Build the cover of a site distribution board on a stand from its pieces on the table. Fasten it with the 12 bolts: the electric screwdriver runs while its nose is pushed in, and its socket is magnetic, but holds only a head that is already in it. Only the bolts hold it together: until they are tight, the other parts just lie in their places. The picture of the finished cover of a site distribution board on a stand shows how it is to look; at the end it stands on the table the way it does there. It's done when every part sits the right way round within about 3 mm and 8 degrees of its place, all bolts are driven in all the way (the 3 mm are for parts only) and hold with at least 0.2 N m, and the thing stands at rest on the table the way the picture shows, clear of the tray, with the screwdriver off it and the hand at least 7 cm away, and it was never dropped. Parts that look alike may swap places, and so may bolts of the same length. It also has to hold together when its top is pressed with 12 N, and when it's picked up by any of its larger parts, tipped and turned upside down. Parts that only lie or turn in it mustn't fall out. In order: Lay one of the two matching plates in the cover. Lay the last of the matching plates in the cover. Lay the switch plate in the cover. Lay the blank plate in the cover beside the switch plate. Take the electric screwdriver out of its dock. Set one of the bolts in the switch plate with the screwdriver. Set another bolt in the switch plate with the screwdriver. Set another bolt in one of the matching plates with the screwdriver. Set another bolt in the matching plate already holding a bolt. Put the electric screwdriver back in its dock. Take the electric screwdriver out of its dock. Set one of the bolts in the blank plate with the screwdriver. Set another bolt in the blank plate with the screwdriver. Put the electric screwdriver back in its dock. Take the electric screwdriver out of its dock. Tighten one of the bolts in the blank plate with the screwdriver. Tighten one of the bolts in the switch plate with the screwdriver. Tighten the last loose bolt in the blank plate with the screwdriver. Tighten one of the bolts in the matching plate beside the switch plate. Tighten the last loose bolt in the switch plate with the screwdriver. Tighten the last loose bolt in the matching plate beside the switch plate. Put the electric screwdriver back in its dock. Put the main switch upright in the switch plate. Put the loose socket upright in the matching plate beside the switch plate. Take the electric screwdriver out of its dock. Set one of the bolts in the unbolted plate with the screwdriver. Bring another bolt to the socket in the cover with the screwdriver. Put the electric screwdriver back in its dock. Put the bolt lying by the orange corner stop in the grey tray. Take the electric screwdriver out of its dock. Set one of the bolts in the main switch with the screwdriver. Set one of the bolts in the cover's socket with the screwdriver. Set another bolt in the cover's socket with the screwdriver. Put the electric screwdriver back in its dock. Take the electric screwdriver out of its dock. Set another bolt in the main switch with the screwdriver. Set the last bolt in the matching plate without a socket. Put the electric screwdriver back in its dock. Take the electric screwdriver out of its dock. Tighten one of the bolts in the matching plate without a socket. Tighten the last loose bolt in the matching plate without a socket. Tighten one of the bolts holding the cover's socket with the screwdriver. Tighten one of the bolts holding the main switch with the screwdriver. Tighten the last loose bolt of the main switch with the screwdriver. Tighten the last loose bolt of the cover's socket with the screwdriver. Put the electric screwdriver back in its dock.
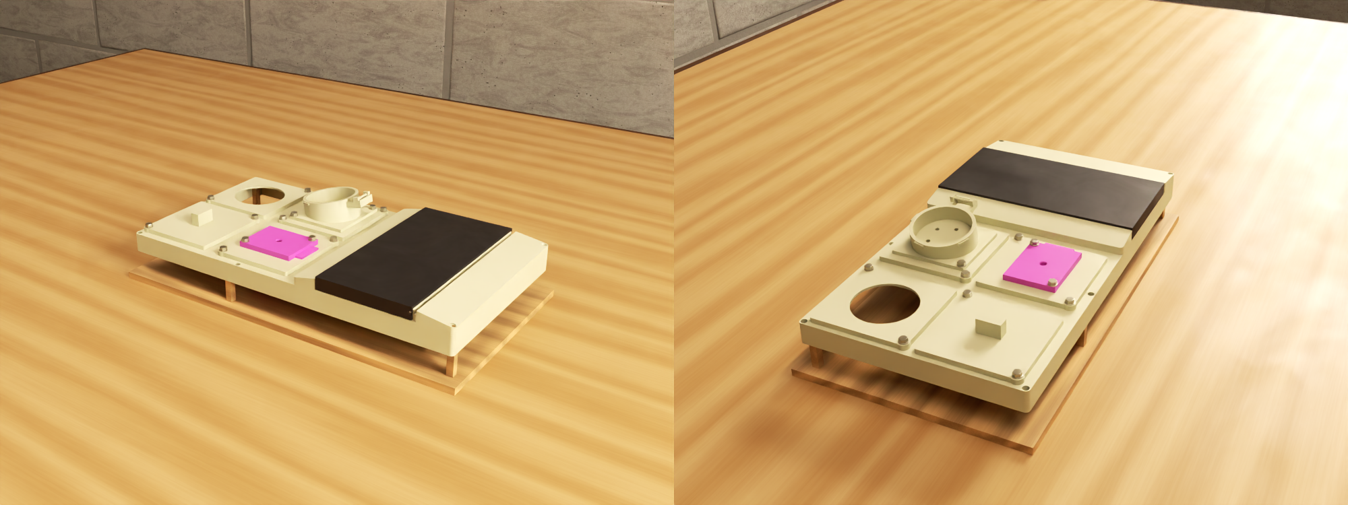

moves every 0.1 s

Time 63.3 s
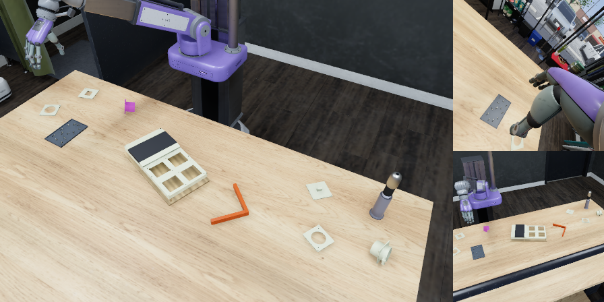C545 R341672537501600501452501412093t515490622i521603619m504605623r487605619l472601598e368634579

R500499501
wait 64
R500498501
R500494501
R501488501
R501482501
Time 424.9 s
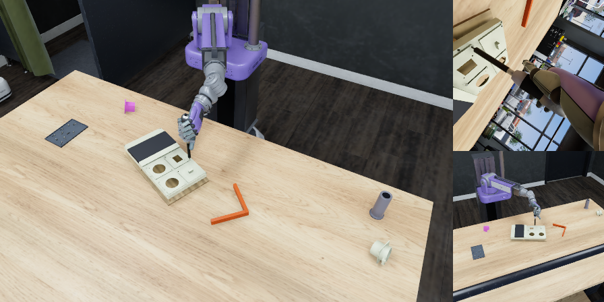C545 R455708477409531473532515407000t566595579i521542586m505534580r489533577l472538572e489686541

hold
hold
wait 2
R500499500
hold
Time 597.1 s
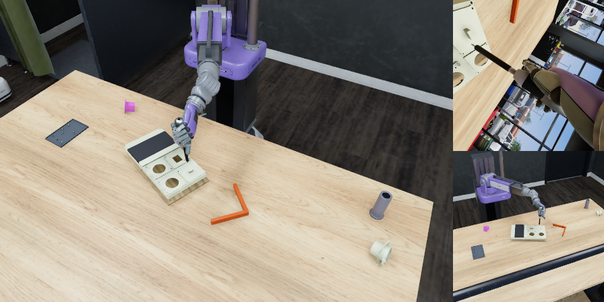C545 R455700462412533466541516410000t566596579i521544586m505536581r489533577l472541574e486678529

R540507496496494503500m500499495
R530510495498496502500
R522511495499498501500
R511508497
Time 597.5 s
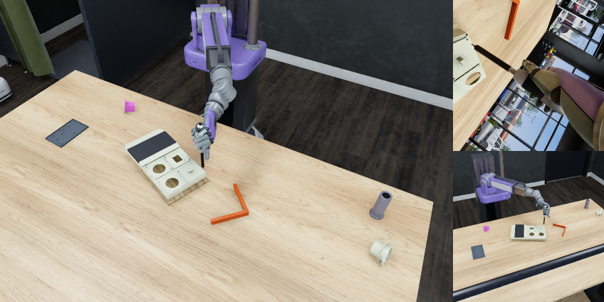C545 R469704459413527459545514412000t566596579i521544586m505535581r489533577l472541574e496684529

R504506499
hold
hold
hold
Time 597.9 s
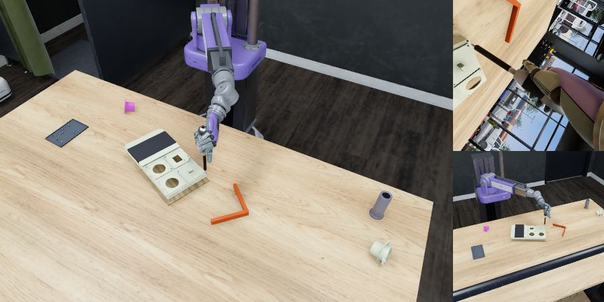C545 R470706459413527459546514412000t566596579i521544586m505535581r489533577l472541574e497686528

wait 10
R498499501
R495499501
R494499501
R494499502
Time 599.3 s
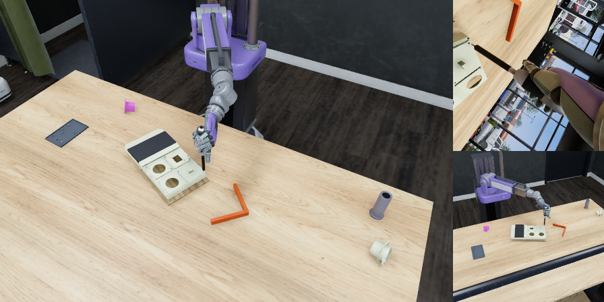C545 R469706459413527459546514412000t566596579i521544586m505535581r489533577l472541574e496686528

hold
R498500501
hold
R499500501
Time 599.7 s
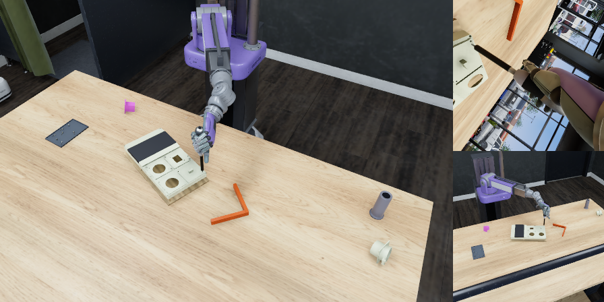C545 R468707459413527459546514412000t566596579i521544586m505535581r489533577l472541574e495686528

hold
R500499501
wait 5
R500499502
hold
